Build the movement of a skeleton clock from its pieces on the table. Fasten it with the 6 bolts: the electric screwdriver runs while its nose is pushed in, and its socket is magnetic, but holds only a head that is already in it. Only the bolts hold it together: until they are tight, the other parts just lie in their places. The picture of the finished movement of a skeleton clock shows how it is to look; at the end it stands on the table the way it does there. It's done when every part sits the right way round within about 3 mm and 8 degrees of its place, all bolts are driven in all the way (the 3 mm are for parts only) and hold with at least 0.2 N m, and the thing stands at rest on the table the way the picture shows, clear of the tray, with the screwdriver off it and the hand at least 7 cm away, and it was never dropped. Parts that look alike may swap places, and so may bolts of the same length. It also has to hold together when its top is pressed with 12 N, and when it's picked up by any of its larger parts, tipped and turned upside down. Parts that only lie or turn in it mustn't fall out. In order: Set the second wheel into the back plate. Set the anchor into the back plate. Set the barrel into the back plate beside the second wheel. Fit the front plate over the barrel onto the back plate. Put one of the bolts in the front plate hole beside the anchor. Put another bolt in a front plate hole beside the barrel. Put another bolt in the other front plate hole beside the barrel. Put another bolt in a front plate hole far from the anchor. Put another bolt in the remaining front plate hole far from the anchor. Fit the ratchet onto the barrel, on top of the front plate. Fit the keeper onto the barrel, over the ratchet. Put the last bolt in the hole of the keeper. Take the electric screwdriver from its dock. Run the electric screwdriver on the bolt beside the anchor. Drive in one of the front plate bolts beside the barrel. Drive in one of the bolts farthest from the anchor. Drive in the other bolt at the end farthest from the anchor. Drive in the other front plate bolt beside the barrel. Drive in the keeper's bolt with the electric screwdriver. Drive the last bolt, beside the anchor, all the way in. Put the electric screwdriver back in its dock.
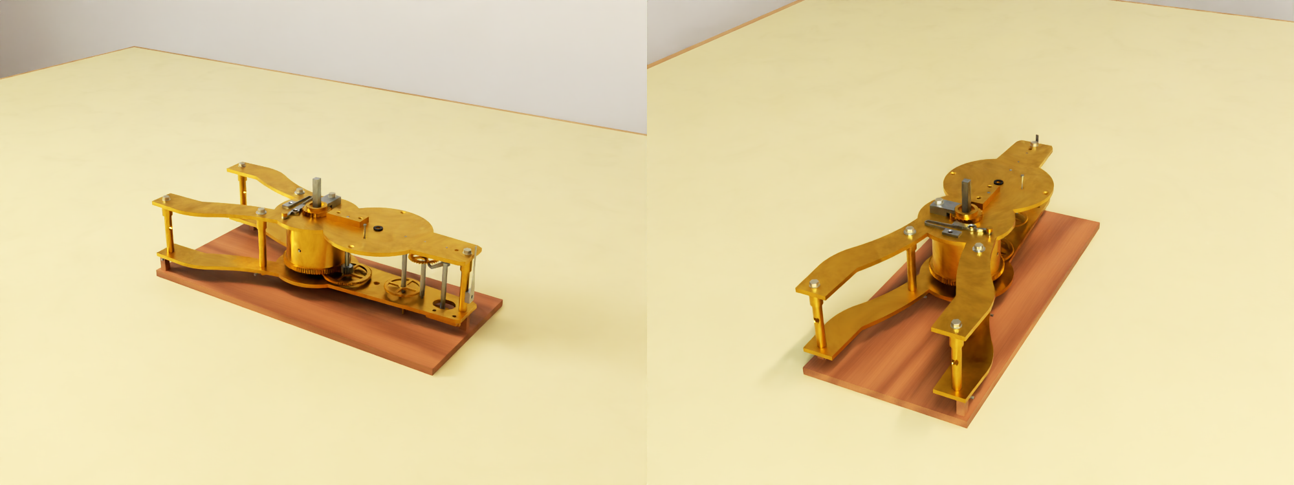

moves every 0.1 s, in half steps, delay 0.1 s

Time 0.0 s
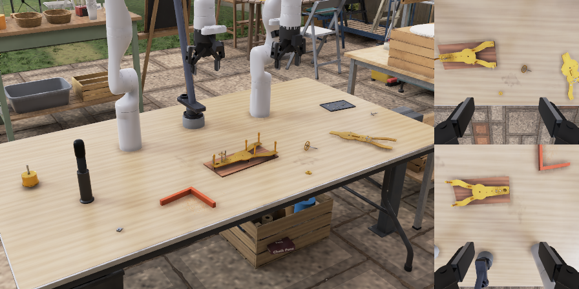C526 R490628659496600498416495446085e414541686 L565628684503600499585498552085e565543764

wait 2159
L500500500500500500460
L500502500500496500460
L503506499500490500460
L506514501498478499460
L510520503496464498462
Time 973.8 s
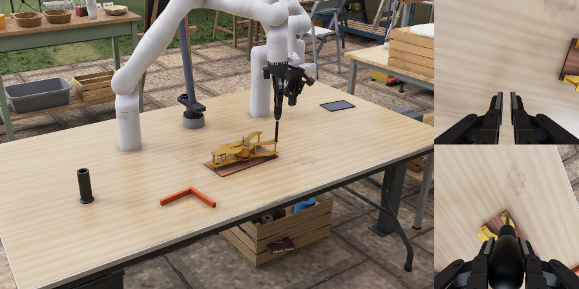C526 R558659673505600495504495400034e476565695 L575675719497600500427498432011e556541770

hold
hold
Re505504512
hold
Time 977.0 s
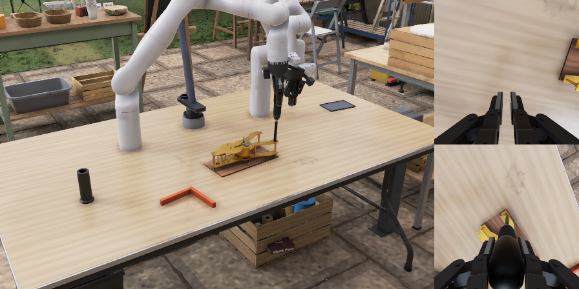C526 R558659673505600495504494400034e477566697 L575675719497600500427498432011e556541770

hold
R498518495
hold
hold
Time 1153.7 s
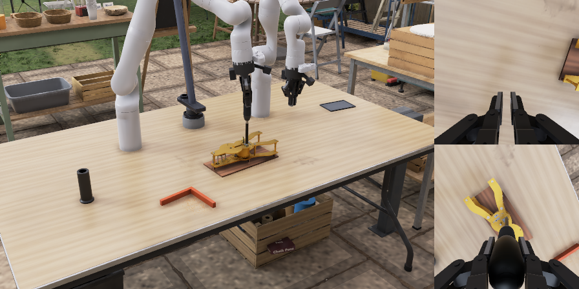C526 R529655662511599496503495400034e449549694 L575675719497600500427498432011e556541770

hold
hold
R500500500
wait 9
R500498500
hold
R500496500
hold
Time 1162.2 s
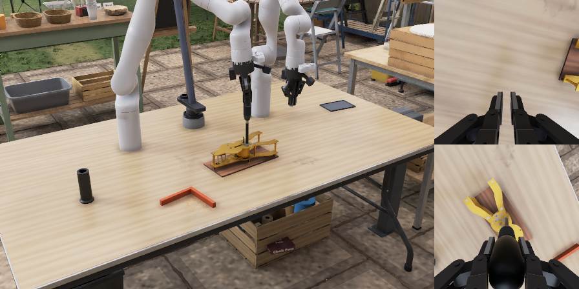C526 R529655662512599496503495400034e449549694 L575675719497600500427498432011e556541770

hold
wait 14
R500504500
R500508500
R500510500
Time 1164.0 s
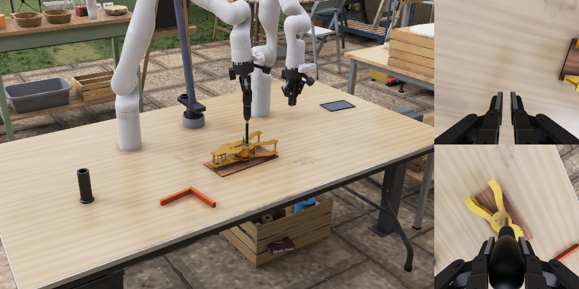C526 R528655662512599496503495400034e449549694 L575675719497600500427498432011e556541770

R500510500
hold
R500510500
hold
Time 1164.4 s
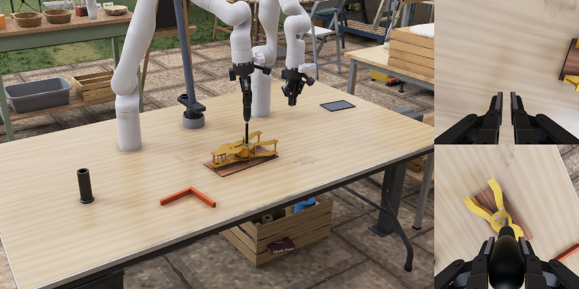C526 R528656662512599496503495400034e449549694 L575675719497600500427498432011e556541770

R500510500
R500510500
R500512500
hold
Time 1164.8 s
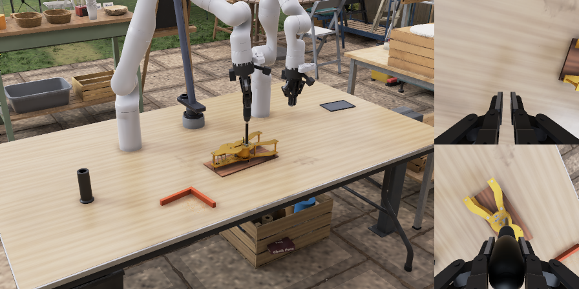C526 R528656662512599496503495400034e449549693 L575675719497600500427498432011e556541770

hold
R500512500
hold
R500512500
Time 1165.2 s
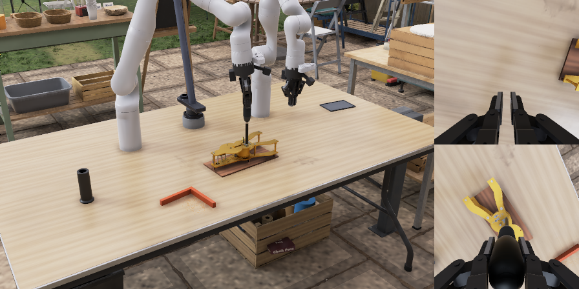C526 R528657662512599496504495400034e449549693 L575675719497600500427498432011e556541770

hold
R500512500
hold
hold
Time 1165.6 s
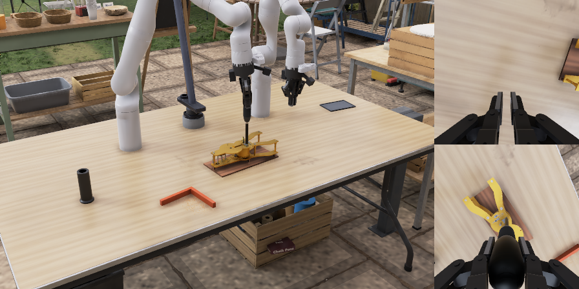C526 R528657662512599496504495400034e449549693 L575675719497600500427498432011e556541770

R500512500
hold
R500512500
hold
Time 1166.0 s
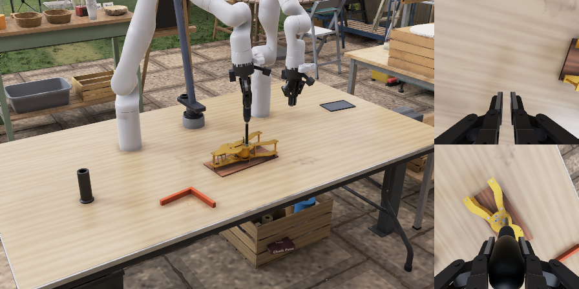C526 R528657662512599496504495400034e449549693 L575675719497600500427498432011e556541770

R500512500
hold
R500514500
hold
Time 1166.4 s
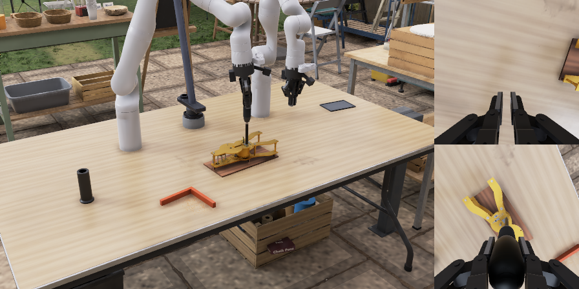C526 R528657662512599496504495400034e449549693 L575675719497600500427498432011e556541770

hold
R500512500
hold
R500512500
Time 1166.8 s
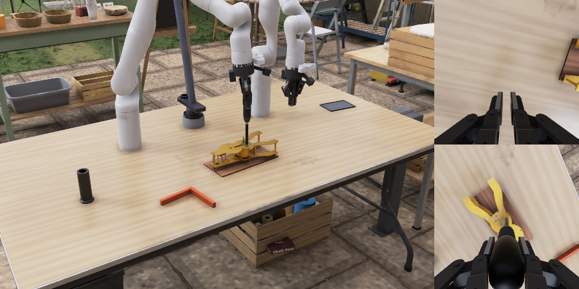C526 R528657662512599496504495400034e450549693 L575675719497600500427498432011e556541770

hold
R500512500
hold
R500512500
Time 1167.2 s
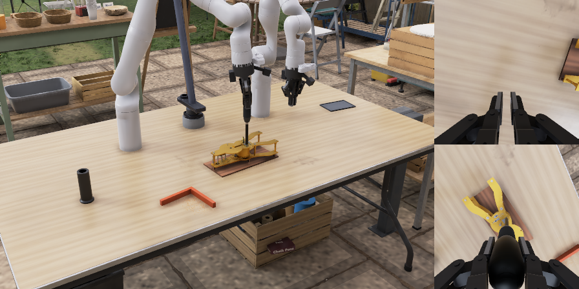C526 R528657662512599496504495400034e450549693 L575675719497600500427498432011e556541770

hold
R500512500
hold
R500514500
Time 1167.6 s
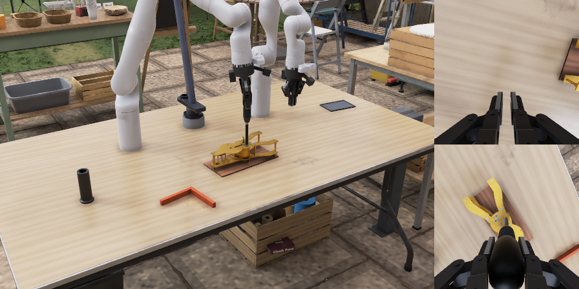C526 R528657662512599496504495400034e450549693 L575675719497600500427498432011e556541770

hold
hold
R500512500
hold
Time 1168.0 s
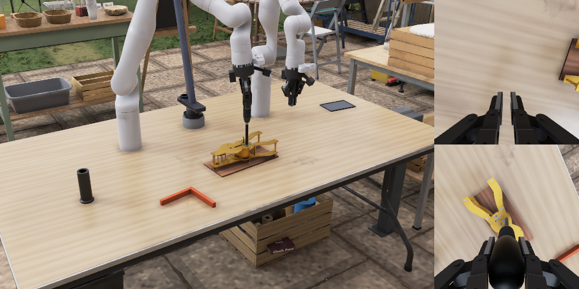C526 R528657662512599496504495400034e450549693 L575675719497600500427498432011e556541770

R500512500
hold
R500512500
R500514500
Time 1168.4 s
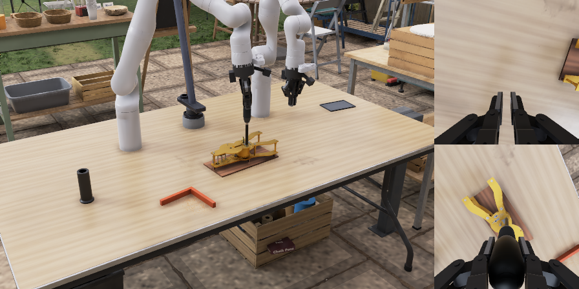C526 R528657662512599496504495400034e450549693 L575675719497600500427498432011e556541770

hold
hold
hold
hold
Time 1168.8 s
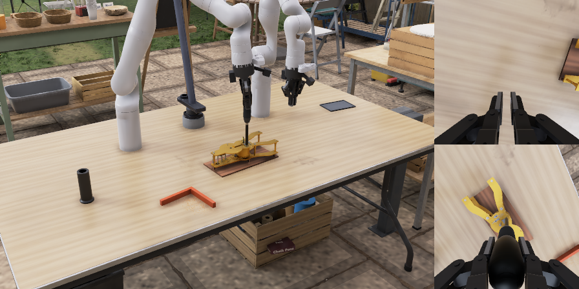C526 R529658662512599496505495400034e450549693 L575675719497600500427498432011e556541770

hold
hold
hold
hold
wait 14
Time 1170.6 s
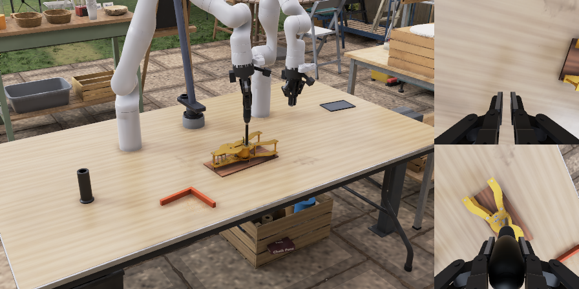C526 R528658662512599496504495400034e450549693 L575675719497600500427498432011e556541770

hold
hold
hold
hold
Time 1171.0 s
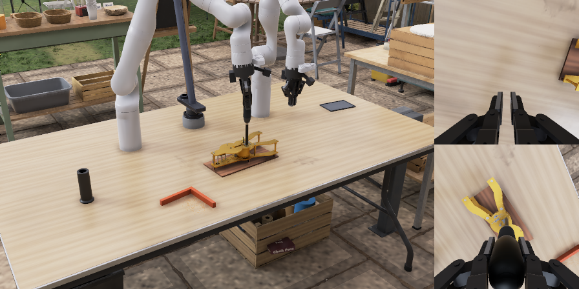C526 R528658662512599496504495400034e450549693 L575675719497600500427498432011e556541770

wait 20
R500512500
R498508499
R498504499
R500496500
R501486503
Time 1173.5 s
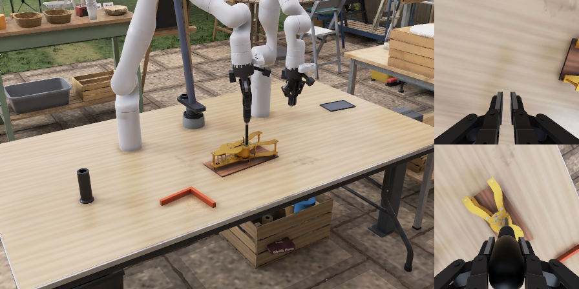C526 R528657662512599496504496400034e449549693 L575675719497600500427498432011e556541770

R501474503
R495460502
R488452494
R472460485
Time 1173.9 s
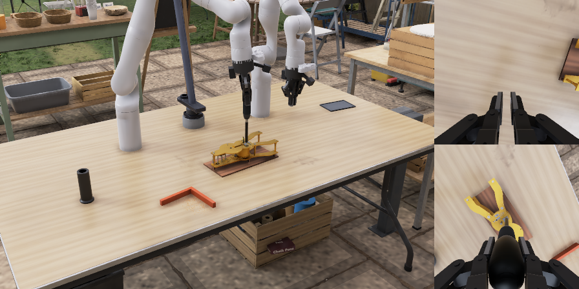C526 R528653662511599496504495400034e448548694 L575675719497600500427498432011e556541770

R450468474
R429482467
R414492457
R411500458
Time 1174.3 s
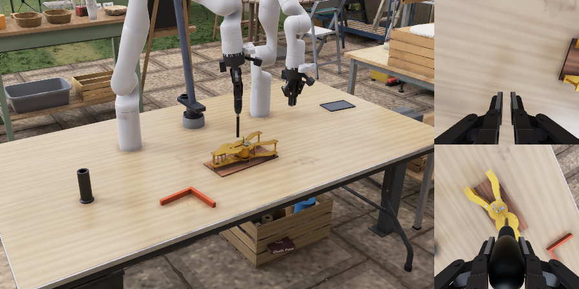C526 R518647657512599496503495400034e439545693 L575675719497600500427498432011e556541770

R418502462
R436500471
R457500480
R477500488501500503500
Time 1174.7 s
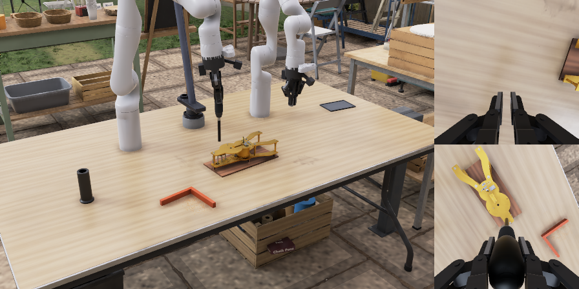C526 R500647649512599496503496400034e426542693 L575675719497600500427498432011e556541770

R490500493
R497500496
hold
hold
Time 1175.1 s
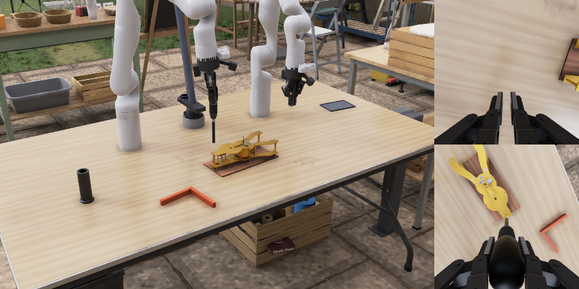C526 R498648647511599496503496400034e427542692 L575675719497600500427498432011e556541770

hold
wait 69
R500500500
R500508500
R498516499
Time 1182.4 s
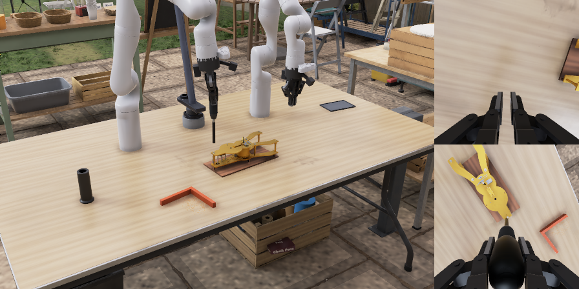C526 R498648647511599496504496400034e427542692 L575675719497600500427498432011e556541770

R499526497498500499500
R500528496
R499524497
R498516499
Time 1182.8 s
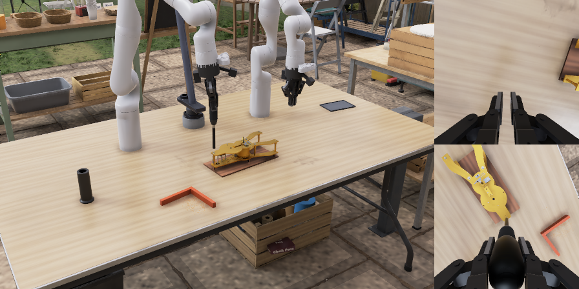C526 R498654647511599496504495400034e429543692 L575675719497600500427498432011e556541770

R500510500
hold
R500500500
hold
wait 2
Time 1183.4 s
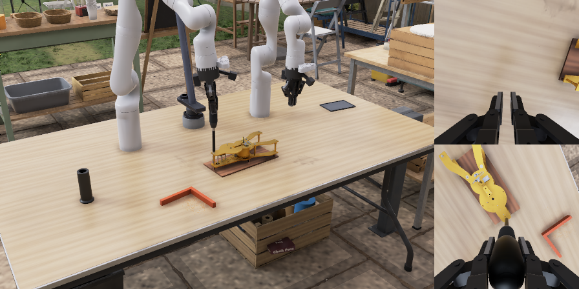C526 R498656647511599495504495400034e429543691 L575675719497600500427498432011e556541770

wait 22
R501500498
hold
hold
R500500500
R500502500
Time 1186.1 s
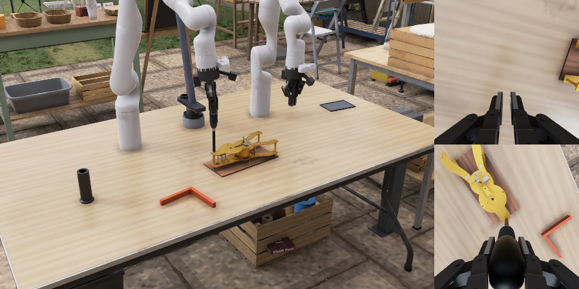C526 R498656647511599495503495400034e430543691 L575675719497600500427498432011e556541770

hold
R500502500
hold
hold
hold
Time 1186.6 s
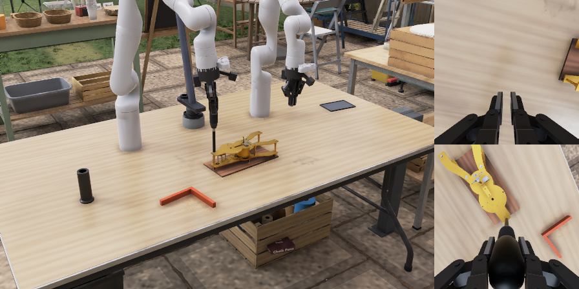C526 R498656647511599495503495400034e430543691 L575675719497600500427498432011e556541770

hold
hold
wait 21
R498498499
R499496497
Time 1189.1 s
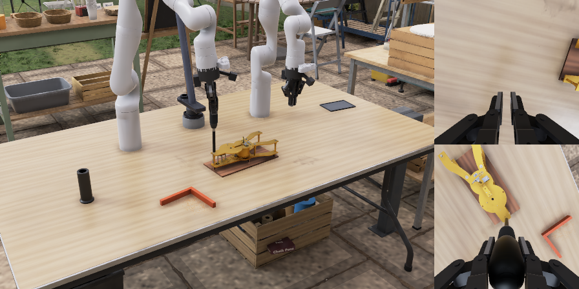C526 R498656647511599496504495400034e430543691 L575675719497600500427498432011e556541770

hold
R501494498
hold
hold
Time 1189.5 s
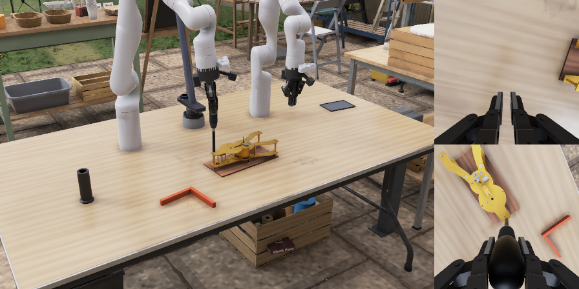C526 R497656646511599495503495400034e429543691 L575675719497600500427498432011e556541770

hold
hold
hold
hold
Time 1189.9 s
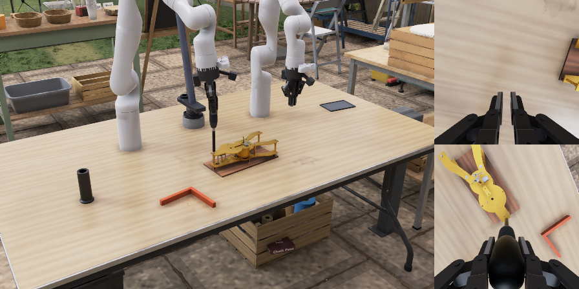C526 R498656646511599495504495400034e429543691 L575675719497600500427498432011e556541770

hold
hold
R500500500
hold
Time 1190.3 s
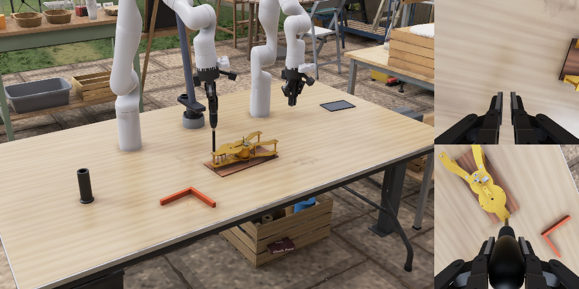C526 R498656646511599495504495400034e429543691 L575675719497600500427498432011e556541770

hold
hold
hold
hold
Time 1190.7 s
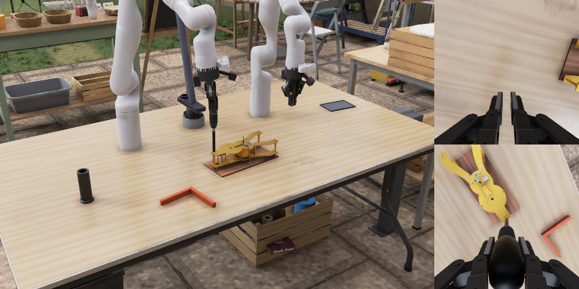C526 R498656646511599495504495400034e429543691 L575675719497600500427498432011e556541770

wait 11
R499498502
R501498503
hold
hold
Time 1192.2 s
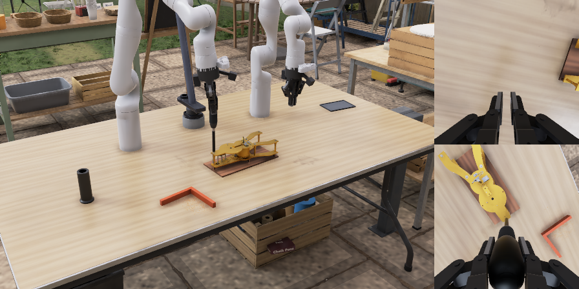C526 R498656647511599495503495400034e429543691 L575675719497600500427498432011e556541770

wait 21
R499498502
hold
hold
hold
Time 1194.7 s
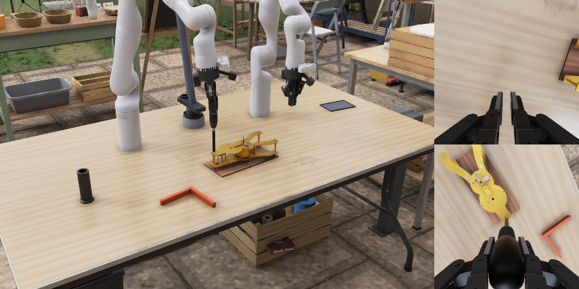C526 R498656647511599495503495400034e429543691 L575675719497600500427498432011e556541770

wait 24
R498500499
hold
R500500500
R500500500
R500502500
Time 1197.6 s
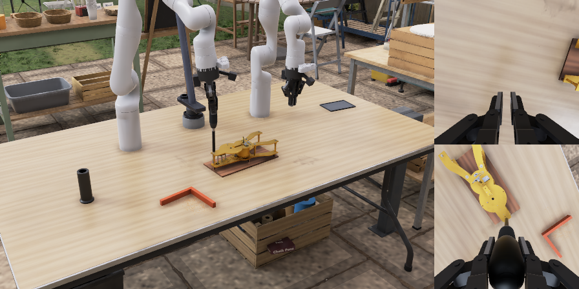C526 R497656647511599495503495400034e429543691 L575675719497600500427498432011e556541770

hold
hold
hold
hold
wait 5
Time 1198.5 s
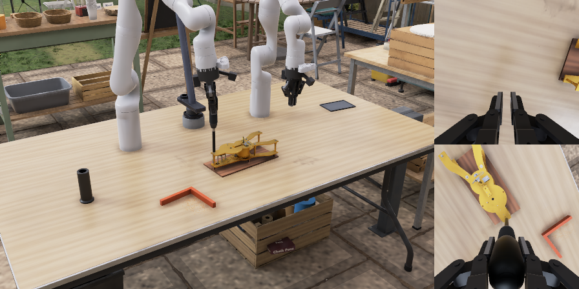C526 R497656647512599495503495400034e429543691 L575675719497600500427498432011e556541770

hold
hold
hold
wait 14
R500498500
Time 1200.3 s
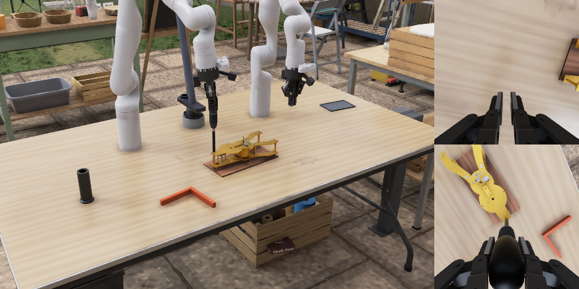C526 R497656647512599495504495400034e429543691 L575675719497600500427498432011e556541770

R500496500
R500494500
R501494498
R502496496
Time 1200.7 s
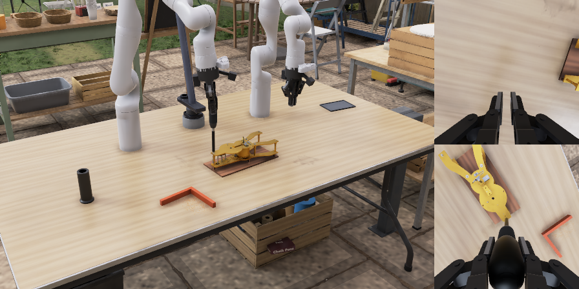C526 R497656647511599495504495400034e429543691 L575675719497600500427498432011e556541770

hold
R501498498
hold
hold
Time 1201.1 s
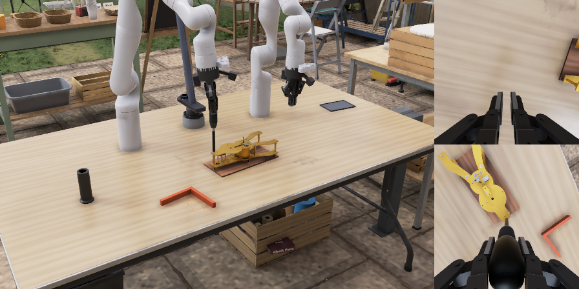C526 R498656647511599495503495400034e429543691 L575675719497600500427498432011e556541770

hold
hold
hold
hold
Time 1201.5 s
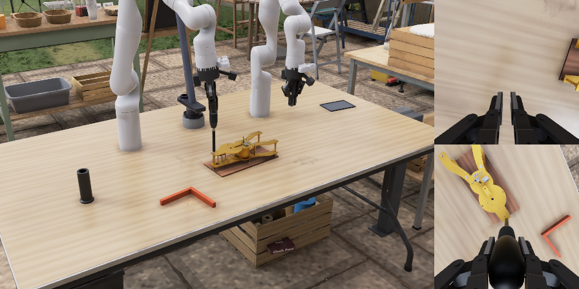C526 R498656646511599495504495400034e429543691 L575675719497600500427498432011e556541770

hold
hold
hold
hold
